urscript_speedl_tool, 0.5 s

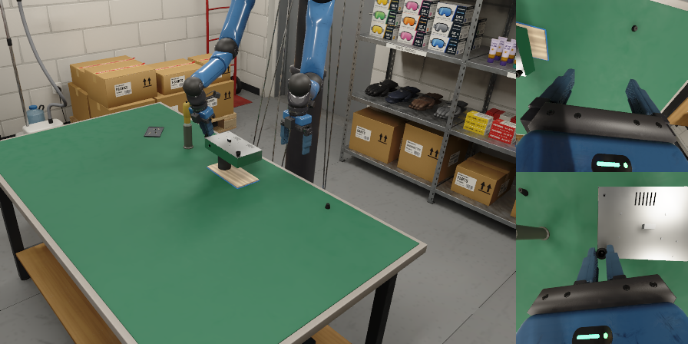R -179 794 1787, 22 94 27, 77 0 -64, 19. L 155 714 1507, 0 100 0, 67 0 -74, 94. Base. Camera 965, 2 48 88, 100 -3 0

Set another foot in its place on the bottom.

speedl(in_tool([-0.005, 0.000, 0.011, 0.00, 0.00, 0.00]), a=5) # right
rq_move(255) # right
speedl(in_tool([0.000, 0.000, 0.000, 0.00, 0.00, 0.00]), a=5) # left
rq_move(0) # left
set_base([0.000, 0.000, 0.000])
